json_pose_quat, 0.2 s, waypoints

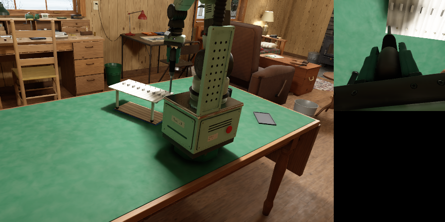R 314 -89 1075, 0 0 -100, 79 61 0, 34. Camera -661 738 1392, 69 -58 -42, -61 -79 8
{"arm": {"position": [0.314, -0.089, 1.075], "rotation": [0.002, 0.443, 0.897, -0.001], "gripper": 0.034}}

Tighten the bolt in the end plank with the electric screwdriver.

{"arm": {"position": [0.314, -0.089, 1.073], "rotation": [0.001, 0.443, 0.896, -0.001], "gripper": 0.000}}
